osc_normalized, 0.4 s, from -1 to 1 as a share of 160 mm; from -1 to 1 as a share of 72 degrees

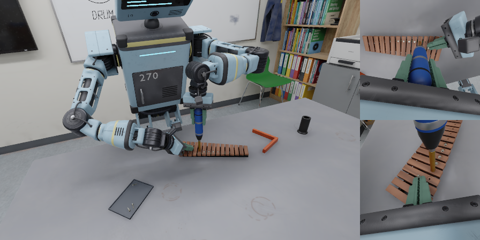R 397 46 43, -15 80 -59, 98 19 0, 2. L 424 81 188, 0 1 -100, -57 -82 0, 34. Base. Camera 1058 -186 585, -84 25 -49, 32 95 -7

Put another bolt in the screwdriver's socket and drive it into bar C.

[0.000, 0.000, 0.000, 0.000, 0.000, 0.000, 1.00, -0.002, -0.004, -0.003, 0.000, 0.000, 0.000, 0.64, 0.000, 0.000, 0.000]
